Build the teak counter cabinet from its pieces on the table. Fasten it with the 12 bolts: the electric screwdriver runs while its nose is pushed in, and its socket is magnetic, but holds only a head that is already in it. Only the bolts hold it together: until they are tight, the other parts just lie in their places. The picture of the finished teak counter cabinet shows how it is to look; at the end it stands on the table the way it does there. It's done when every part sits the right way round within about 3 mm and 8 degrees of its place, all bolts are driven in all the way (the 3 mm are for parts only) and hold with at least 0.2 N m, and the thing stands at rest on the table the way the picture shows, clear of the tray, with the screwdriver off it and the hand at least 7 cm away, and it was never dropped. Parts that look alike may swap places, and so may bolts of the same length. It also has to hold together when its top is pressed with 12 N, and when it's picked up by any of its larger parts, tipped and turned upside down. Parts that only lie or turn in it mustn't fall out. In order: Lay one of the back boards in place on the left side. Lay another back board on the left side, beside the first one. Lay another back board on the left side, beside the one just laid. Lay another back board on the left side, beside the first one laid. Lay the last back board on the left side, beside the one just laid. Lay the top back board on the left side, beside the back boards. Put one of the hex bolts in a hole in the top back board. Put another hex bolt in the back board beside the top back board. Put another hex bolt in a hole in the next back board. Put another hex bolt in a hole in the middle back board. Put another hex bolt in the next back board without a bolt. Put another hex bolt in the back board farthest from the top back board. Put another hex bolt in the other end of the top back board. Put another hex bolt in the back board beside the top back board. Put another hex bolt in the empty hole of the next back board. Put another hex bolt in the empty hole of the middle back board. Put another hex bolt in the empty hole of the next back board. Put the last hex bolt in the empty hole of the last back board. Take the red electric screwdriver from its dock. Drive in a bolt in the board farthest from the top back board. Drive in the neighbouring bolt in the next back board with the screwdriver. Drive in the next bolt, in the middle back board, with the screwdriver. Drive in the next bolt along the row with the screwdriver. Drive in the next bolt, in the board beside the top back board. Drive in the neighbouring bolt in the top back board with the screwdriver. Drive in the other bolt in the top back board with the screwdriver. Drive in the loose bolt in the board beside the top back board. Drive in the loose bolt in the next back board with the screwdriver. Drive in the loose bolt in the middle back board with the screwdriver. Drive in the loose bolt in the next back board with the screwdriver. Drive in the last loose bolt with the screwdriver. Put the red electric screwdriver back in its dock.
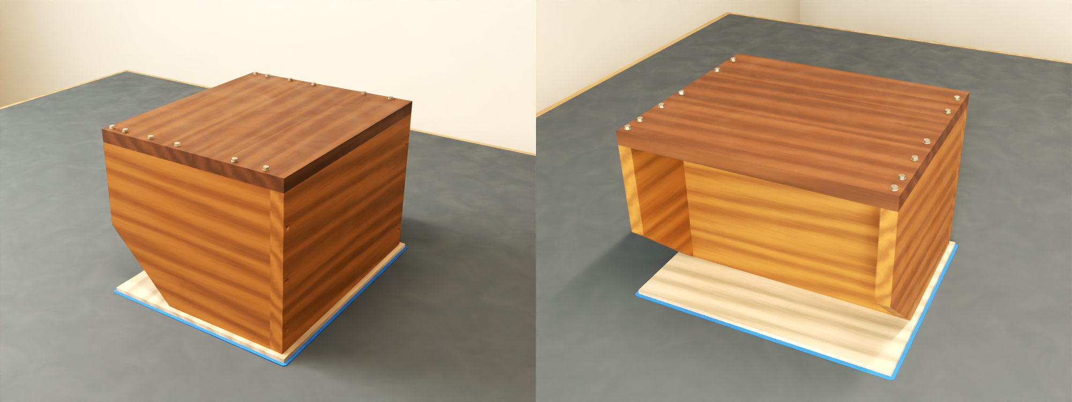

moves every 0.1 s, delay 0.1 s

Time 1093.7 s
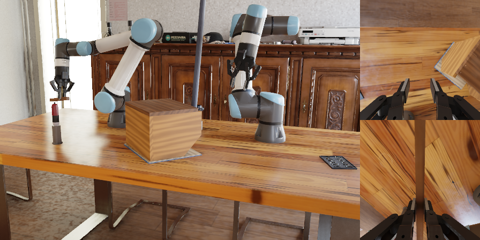C513 R345583732500597478579514560014 L557551605477597488410483539042

R518489481495481501500 L478495514498496506500
R517489481495481501500 L477496515498496506500
R517489480495481502500 L476496515498496505500
R517490481495482502500 L477497514498496505496
R519490480495482501500 L477496514499496506500
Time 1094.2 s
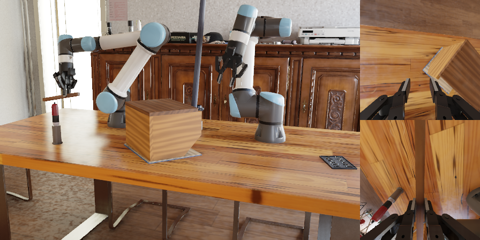C513 R355577722505595470553522582014 L545548613469594483409476533038

R519490480495482501500 L478495514499496506500
R519490481495481501500 L479495514498496506500
R519490481495481501500 L479495514498496506500
R519490481495482502500 L478495514499496506500
R519490481495482502500 L479495514499496506497
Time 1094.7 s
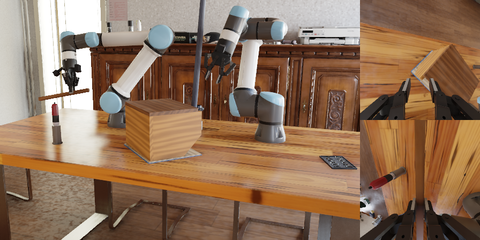C513 R366572711514593466522531593014 L533546621462590478409467526038

R519490482495482501500 L480496514498496506500
R519490482495481501500 L479496514498497506500
R519490482495481501500 L479495514499497506500
R520489481494482501500 L479495513499496507500
R520490482494482502500 L480495513499496507500
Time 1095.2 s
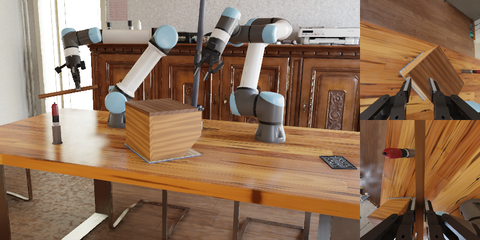C513 R377566701523590464488539591014 L521543628454585472411459520035

R519491483495482502500 L480495514498497506503
R519491483495482501500 L480494515498497506500
R520491484495482501500 L480494515499496506500
R520491484494482501500 L481495514499496506495
R520491483494482501500 L480495515499497507500
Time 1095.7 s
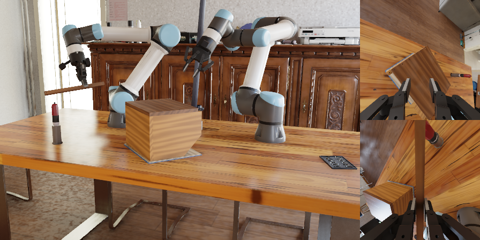C513 R388561692532588465457546578014 L510540636448578467415450515038

R520492483495482501500 L481496515499497506500
R520492484495482501500 L481496515498497506500
R520492485494482502500 L481496514498496506500
R520493485494482501500 L482496514499496506500
R520493485495483501500 L482495514499497507500
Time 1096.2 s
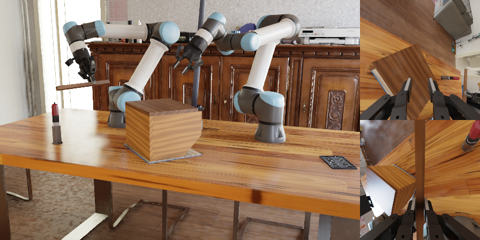C513 R399557683541586469433551553014 L500538644442572461420441511033

R519493485495483501500 L481495514499497507500
R519493484494482501500 L480495514499497506500
R519493484494482501500 L480495514498497506500
R520494485495482501500 L481496514498496507500
R520494485495482501500 L481496514499496507500
